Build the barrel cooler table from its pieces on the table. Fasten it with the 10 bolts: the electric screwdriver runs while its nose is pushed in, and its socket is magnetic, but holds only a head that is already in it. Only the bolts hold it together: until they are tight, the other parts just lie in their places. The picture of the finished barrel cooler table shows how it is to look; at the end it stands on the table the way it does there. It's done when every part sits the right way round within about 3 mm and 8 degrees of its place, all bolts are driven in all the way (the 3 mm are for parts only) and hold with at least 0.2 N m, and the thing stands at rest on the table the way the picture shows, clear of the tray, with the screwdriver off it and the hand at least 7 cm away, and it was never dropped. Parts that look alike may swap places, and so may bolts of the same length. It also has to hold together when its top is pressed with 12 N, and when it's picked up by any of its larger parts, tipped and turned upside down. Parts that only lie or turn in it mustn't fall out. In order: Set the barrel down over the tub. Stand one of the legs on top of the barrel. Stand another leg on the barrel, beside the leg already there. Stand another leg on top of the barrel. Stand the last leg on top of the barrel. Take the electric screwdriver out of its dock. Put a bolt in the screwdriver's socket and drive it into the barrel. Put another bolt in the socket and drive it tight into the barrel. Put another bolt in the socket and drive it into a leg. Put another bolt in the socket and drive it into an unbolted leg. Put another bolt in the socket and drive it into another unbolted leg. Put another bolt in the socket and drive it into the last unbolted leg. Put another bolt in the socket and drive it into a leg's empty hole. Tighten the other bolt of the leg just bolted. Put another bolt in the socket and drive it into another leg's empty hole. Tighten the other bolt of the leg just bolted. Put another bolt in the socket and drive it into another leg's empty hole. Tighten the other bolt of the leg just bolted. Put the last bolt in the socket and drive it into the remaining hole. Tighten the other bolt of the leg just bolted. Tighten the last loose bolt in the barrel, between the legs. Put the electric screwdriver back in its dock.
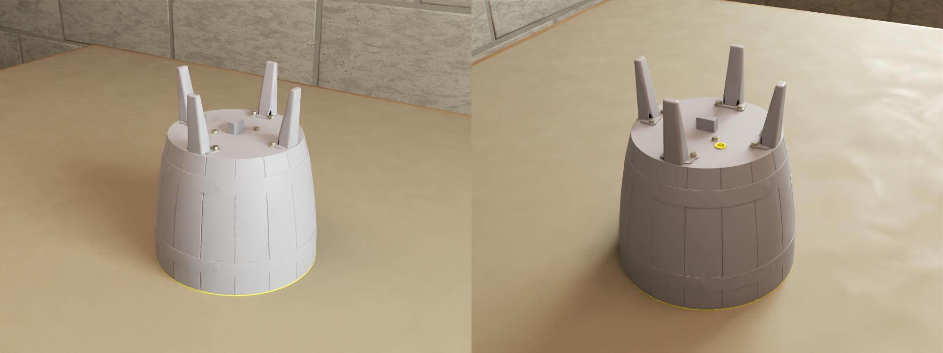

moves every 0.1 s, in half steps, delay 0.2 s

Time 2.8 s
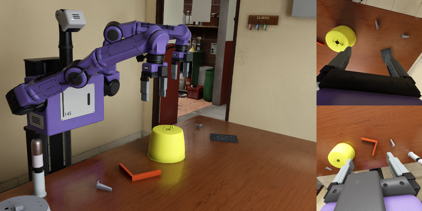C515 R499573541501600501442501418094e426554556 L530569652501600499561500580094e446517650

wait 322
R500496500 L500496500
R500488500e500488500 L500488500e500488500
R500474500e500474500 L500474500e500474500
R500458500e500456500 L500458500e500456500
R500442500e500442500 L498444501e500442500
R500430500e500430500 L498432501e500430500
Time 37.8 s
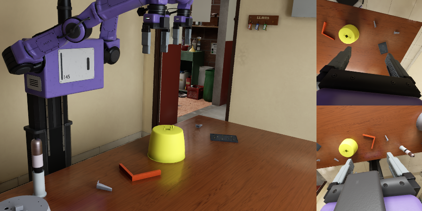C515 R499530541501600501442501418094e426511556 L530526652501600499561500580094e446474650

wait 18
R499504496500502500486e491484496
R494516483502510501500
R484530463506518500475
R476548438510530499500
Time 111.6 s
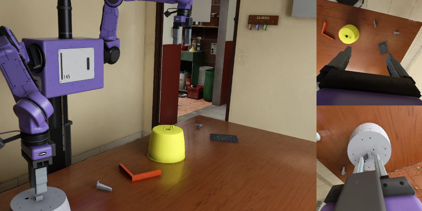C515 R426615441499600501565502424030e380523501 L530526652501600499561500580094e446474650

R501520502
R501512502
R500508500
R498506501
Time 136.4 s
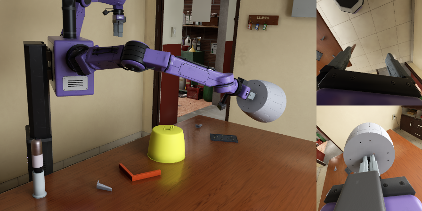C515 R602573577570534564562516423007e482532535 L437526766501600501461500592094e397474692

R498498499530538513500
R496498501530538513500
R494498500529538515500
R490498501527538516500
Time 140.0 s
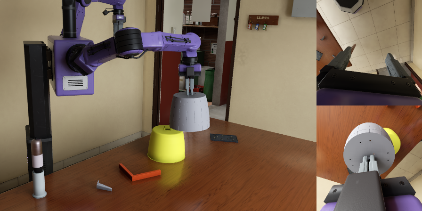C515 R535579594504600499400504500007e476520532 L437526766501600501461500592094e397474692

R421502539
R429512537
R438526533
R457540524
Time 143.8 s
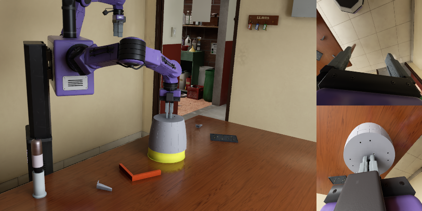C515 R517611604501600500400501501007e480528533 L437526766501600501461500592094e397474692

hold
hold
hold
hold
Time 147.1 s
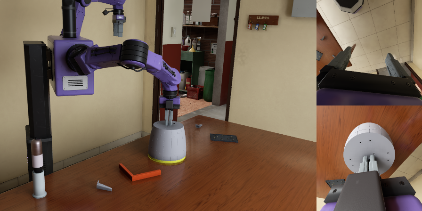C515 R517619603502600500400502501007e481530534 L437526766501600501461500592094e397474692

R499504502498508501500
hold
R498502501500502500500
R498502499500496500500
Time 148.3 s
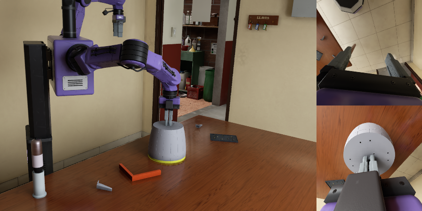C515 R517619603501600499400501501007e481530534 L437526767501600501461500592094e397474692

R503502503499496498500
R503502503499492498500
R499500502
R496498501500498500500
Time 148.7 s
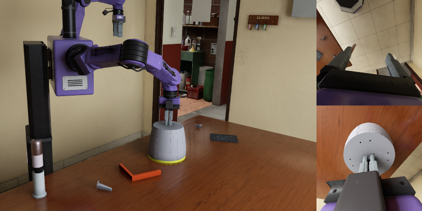C515 R517619604502600499400502503007e482530535 L437526766501600501461500592094e397474692

R496500499500502500500
R495502497500506500500
R497504497500508500500
R499504496500504500500
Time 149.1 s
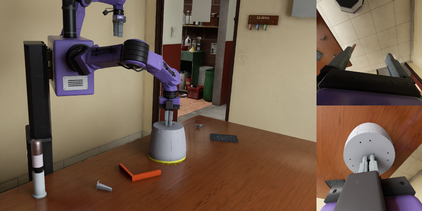C515 R517619604502600499400502501007e482530535 L437526766501600501461500592094e397474692

R501504496500500500500
R503502497500494500500
R504502501500492500500
R505502503
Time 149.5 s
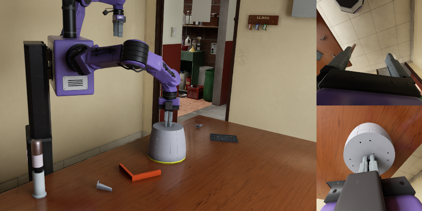C515 R517620603502600499400502503007e482530534 L437526766501600501461500592094e397474692

R503502505500498500500
R501504504500502500500
R497502503500504500500
R496502501
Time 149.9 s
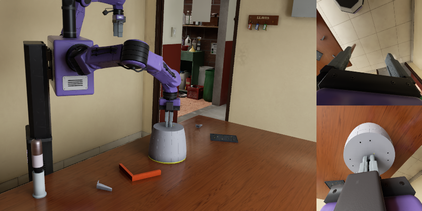C515 R517621603502600499400502500007e482530535 L437526766501600501461500592094e397474692

hold
hold
R500500500
hold
hold
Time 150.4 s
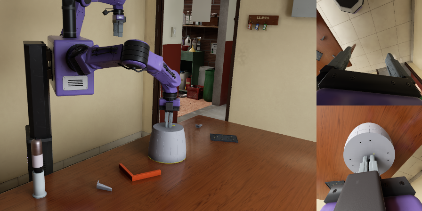C515 R517621603502600499400502502007e482530535 L437526766501600501461500592094e397474692

Re501472512
R498502501
hold
R498504501
hold
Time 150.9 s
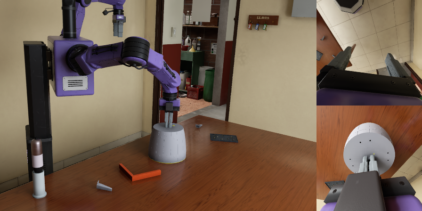C515 R517621603502600499400502502007e482528536 L437526766501600501461500592094e397474692

R500500500
hold
hold
hold
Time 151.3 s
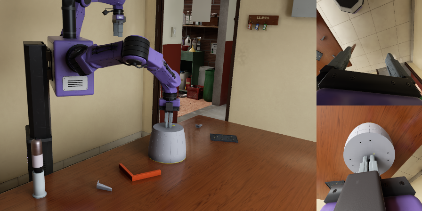C515 R517621603502600499400502502007e482527537 L437526766501600501461500592094e397474692

hold
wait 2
R500500500500500500523
hold
hold
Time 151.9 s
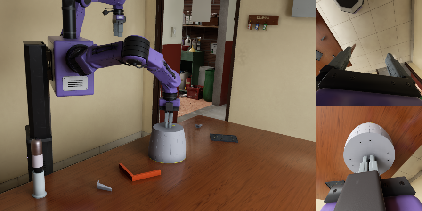C515 R517621603502600499400502502007e482527537 L437526766501600501461500592094e397474692

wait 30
R498494501
R500478500
R499458498501502502500
R501442496503506505500
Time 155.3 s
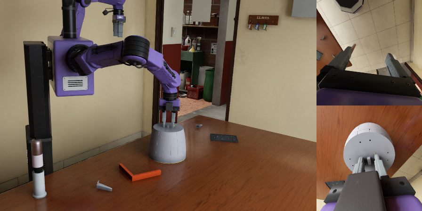C515 R517621603502600499400502502030e482527537 L437526766501600501461500592094e397474692

R500438494505512513500
R505456488507520521500
R509476485511526528500
R512494482512532532500
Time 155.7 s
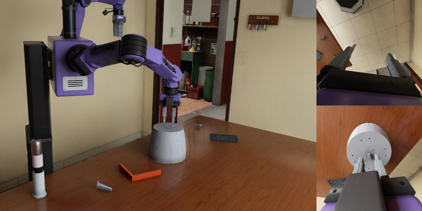C515 R517614603499600501400499504030e480526534 L437526766501600501461500592094e397474692

R514500482513534534508
R514502482513534534500
R514502482513534536500
R514502482513536536500
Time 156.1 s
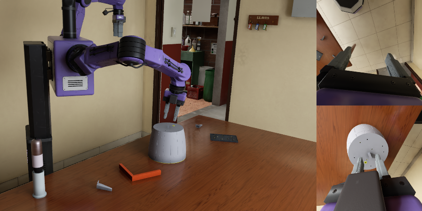C515 R518611601484598508403483519038e479527533 L437526766501600501461500592094e397474692

R513502480511536534500
R513504478509536535500
R512504476507534535500
R509504473503534536500
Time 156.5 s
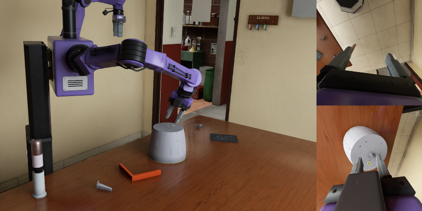C515 R521611597466592521416461537038e481531533 L437526766501600501461500592094e397474692

R509506471499534535500
R508508469495534536500
R508510469491534536500
R508510467487532537500
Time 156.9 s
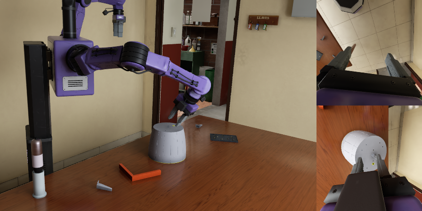C515 R522612594455584530431446549038e482532535 L437526766501600501461500592094e397474692

R508510467487532537500
R507510465485532537500
R507512463482532536500
R505512464480530536500
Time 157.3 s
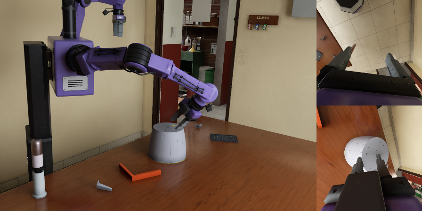C515 R523613588445576534454438563038e485534538 L437526766501600501461500592094e397474692

R503512464478530535500
R501512465478530533500
R499512463475528531500
R496514462473528532500
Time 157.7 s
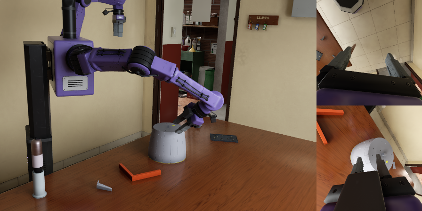C515 R524615583437568538479438575038e488537542 L437526766501600501461500592094e397474692

R496514462471526530500
R494514460469526531500
R494514460468526529500
R491514459468526529500
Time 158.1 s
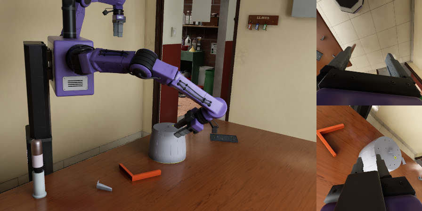C515 R523617576431561539504450586038e490541546 L437526766501600501461500592094e397474692

R491514459468526529500
R490512461466526528500
R488512464466526528500
R487512464465526526500
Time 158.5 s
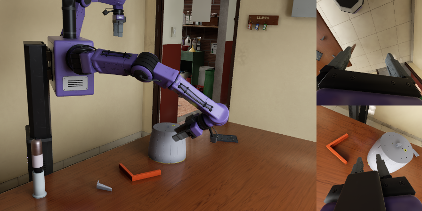C515 R522619570427557539522465591038e491544547 L437526766501600501461500592094e397474692

R486512462465526526500
R484512463463524526500
R483512465463524524500
R481512468463524524500
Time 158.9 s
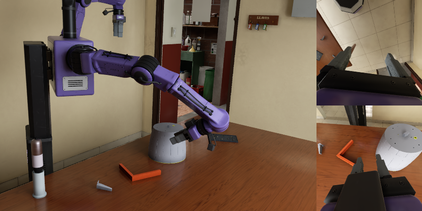C515 R520621564425553540539487591038e491546548 L437526766501600501461500592094e397474692

R481512468462524522500
R479514466462524522500
R479514466462524522500
R479514466462524522500
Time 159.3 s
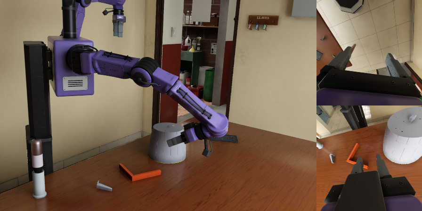C515 R517623559423551539551512585038e491548547 L437526766501600501461500592094e397474692

R481514466460524523500
R479512466460524523500
R476512465460524523500
R474510465462524520500
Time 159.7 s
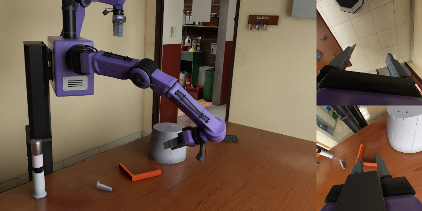C515 R514625553422549539559535573038e490549546 L437526766501600501461500592094e397474692

R472510466462524520500
R471510468461524518500
R470510471459526519500
R468510473459526519500
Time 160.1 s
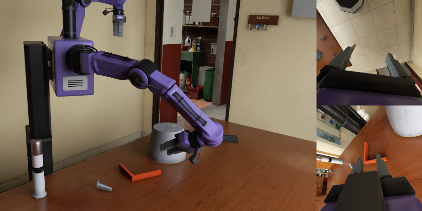C515 R510627548422548539562556554038e489549544 L437526766501600501461500592094e397474692

R466510474459526519500
R466510474461524518500
R466510474461524518500e490484484
R468508471461524518500
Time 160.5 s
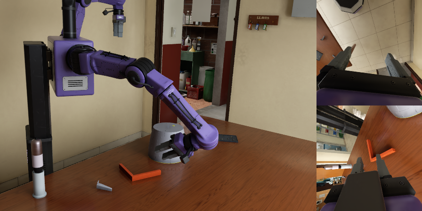C515 R505628543422549540561573531038e487547540 L437526766501600501461500592094e397474692

R468508471459524519500
R468506471459524519500
R466506472459526519500
R466508472459526517500
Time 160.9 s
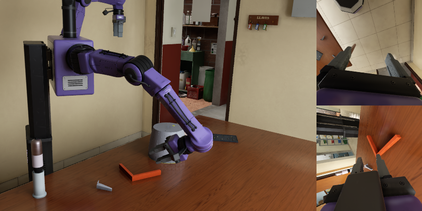C515 R500630539422549539556583506038e485545537 L437526766501600501461500592094e397474692

R464508472459524517500
R464508474459524517500
R464506474461524516500
R462506473461526516500
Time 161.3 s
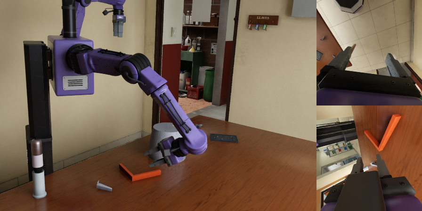C515 R494631534423551539546586479038e482542533 L437526766501600501461500592094e397474692

R458506474459526517500
R457506476459526517500
R455506477458524515500
R455504479458524515500e484474486
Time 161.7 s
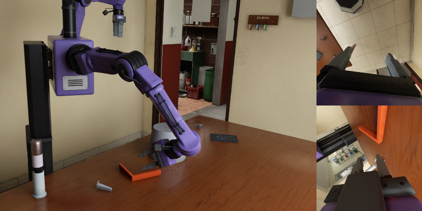C515 R488632530424552538534583455038e479540530 L437526766501600501461500592094e397474692

R453502477458524515500 Le500504500
R453502477458524515500
R453502477458524515500
R453500477458524515500
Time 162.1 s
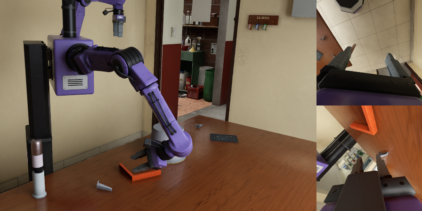C515 R481633526424554537519572433038e476536527 L437526766501600501461500592094e397473692

R453500477458524515500
R453500477458526515500
R455500477458526515500
R455500477458526515500e507480513
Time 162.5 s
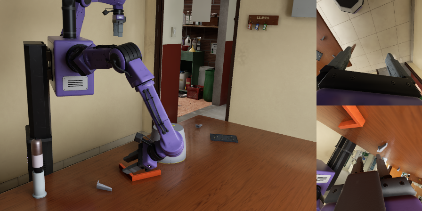C515 R474633523425556534503555417038e474532526 L437526766501600501461500592094e397474692

R453502477460524514500
R455504479462522514500
R460510480466520511500
R469524485471516509500
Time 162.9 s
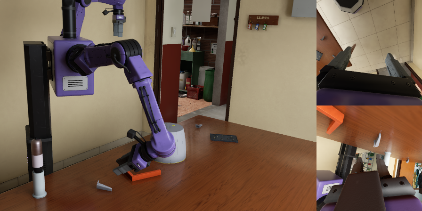C515 R466633519425557532487534407038e475529528 L437526766501600501461500592094e397474692

R479536489481510505500
R488532495
R495520497496502501500
hold
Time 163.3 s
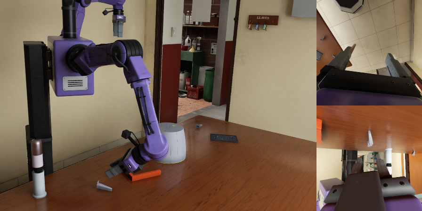C515 R461636517424558530476517404038e475530528 L437526766501600501461500592094e397474692

R500502500
hold
hold
R500502500
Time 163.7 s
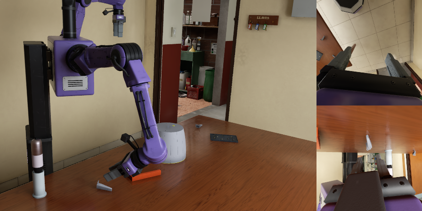C515 R460639516424558529475516404038e475532527 L437526766501600501461500592094e397474692

R500506500
R501508502
hold
hold
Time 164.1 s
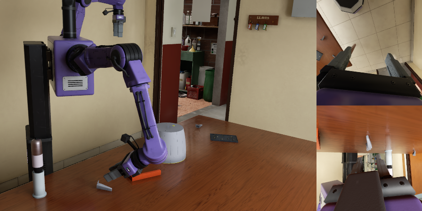C515 R460639516424558529475516404038e475532527 L437526766501600501461500592094e397474692

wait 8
R494508502
R486524504
R479540506500502500500
R477550506
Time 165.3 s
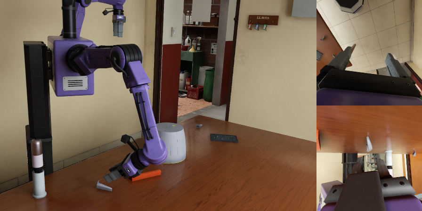C515 R460640516424558529475516404038e475533527 L437526766501600501461500592094e397474692

R477550506
R479542506
R485530506500500500500
R491518504
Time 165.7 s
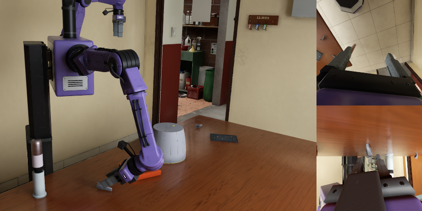C515 R457647517424558530474516405038e473538524 L437526766501600501461500592094e397474692

R497510503
R496506501
R498504501
hold
